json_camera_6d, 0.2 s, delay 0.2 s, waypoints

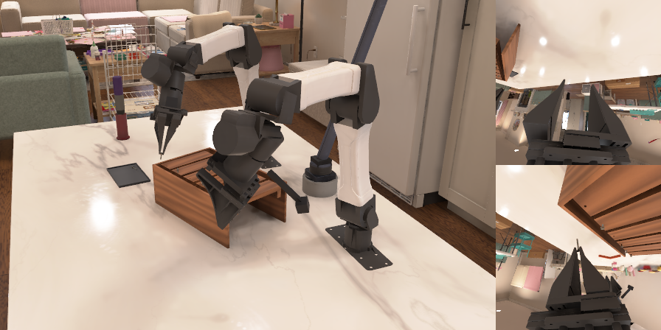R -221 -39 1384, -10 96 -26, 96 16 22, 6. L -37 98 1002, -56 66 49, -33 37 -87, 45. Camera 1443, 0 -92 -40
{"right": {"position": [-0.221, -0.039, 1.384], "rotation": [-0.255, 0.230, 0.939, 0.962, 0.161, 0.222], "gripper": 0.006}, "left": {"position": [-0.037, 0.098, 1.002], "rotation": [0.761, 0.649, -0.008, -0.326, 0.371, -0.870], "gripper": 0.045}}

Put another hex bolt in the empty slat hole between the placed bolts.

{"right": {"position": [-0.158, -0.016, 1.356], "rotation": [-0.142, 0.426, 0.894, 0.989, 0.014, 0.150], "gripper": 0.001}, "left": {"position": [-0.037, 0.098, 1.002], "rotation": [0.765, 0.644, -0.014, -0.325, 0.367, -0.872], "gripper": 0.045}}
